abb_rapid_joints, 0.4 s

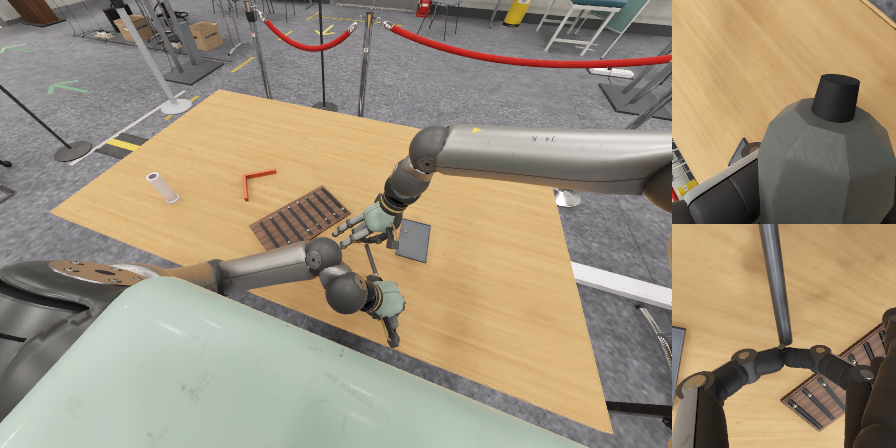R joints 99 12 -109 99 -59 16 61, 447 56 104, -16 23 -96, -45 85 28, 0, tips 0 -9 128, 23 86 141, 0 6 130, -23 86 141. L joints 20 25 -56 132 -66 -61 81, 331 -75 53, 33 -56 -76, -39 65 -65, 0, tips 0 4 140, 23 33 49, 0 18 74, -23 33 49. Torso joints 687. Base. Head 20 55. Camera 122 26 642, 54 20 -82, 35 -94 0
T_ROB_R: MoveAbsJ [99.3,12.0,-108.8,98.8,-58.7,16.3,60.6], vmax, fine, tool0;
T_ROB_R: g_MoveTo 0.0;
T_ROB_R: Set_thumb [0.0,-8.6,128.2];
T_ROB_R: Set_index [23.0,86.3,141.1];
T_ROB_R: Set_middle [0.0,6.0,130.3];
T_ROB_R: Set_ring [-23.0,86.1,141.0];
T_ROB_L: MoveAbsJ [20.3,24.9,-56.0,132.5,-66.5,-61.1,81.2], vmax, fine, tool0;
T_ROB_L: g_MoveTo 0.0;
T_ROB_L: Set_thumb [0.0,4.1,139.6];
T_ROB_L: Set_index [23.0,33.0,49.2];
T_ROB_L: Set_middle [0.0,17.6,74.2];
T_ROB_L: Set_ring [-23.0,33.4,48.8];
Set_torso [686.5];
Set_base [0.0,0.0,0.0];
Set_head [20.3,54.9];

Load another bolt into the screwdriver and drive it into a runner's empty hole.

T_ROB_R: MoveAbsJ [99.3,11.3,-108.8,97.3,-58.8,16.9,60.1], vmax, fine, tool0;
T_ROB_R: Set_thumb [0.0,-6.4,126.6];
T_ROB_R: Set_index [23.0,85.4,141.0];
T_ROB_R: Set_middle [0.0,3.9,130.0];
T_ROB_R: Set_ring [-23.0,85.9,141.2];
T_ROB_L: MoveAbsJ [30.2,21.1,-61.1,130.1,-84.1,-59.1,102.3], vmax, fine, tool0;
T_ROB_L: Set_thumb [0.0,-3.3,137.1];
T_ROB_L: Set_index [17.0,-12.0,21.2];
T_ROB_L: Set_middle [6.0,-11.4,21.3];
T_ROB_L: Set_ring [-17.0,-14.6,19.8];
Set_torso [685.7];
Set_base [-0.1,0.2,0.0];
